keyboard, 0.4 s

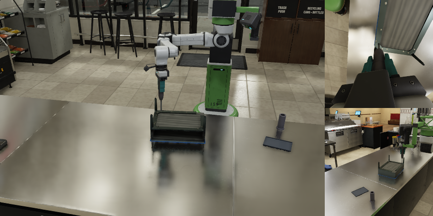R -11 726 1688, 0 100 -1, 26 -1 -97, 33. Base. Camera 965, 0 45 89, 100 1 0

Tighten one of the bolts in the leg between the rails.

> f5 s1 x10
